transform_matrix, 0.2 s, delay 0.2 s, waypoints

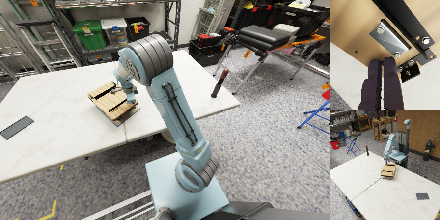R 535 189 107, 1 1 -100, 100 -2 1, 4. Base. Camera 11 159 620, 59 -21 -78, -34 -94 0
matrix: 0.022 1.000 0.007 0.535 1.000 -0.022 0.006 0.189 0.006 0.007 -1.000 0.107; gripper: 0.004
base: 0.000 0.000 0.000

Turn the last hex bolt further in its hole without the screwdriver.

matrix: 0.135 0.991 0.004 0.535 0.991 -0.135 -0.003 0.188 -0.003 0.004 -1.000 0.102; gripper: 0.000
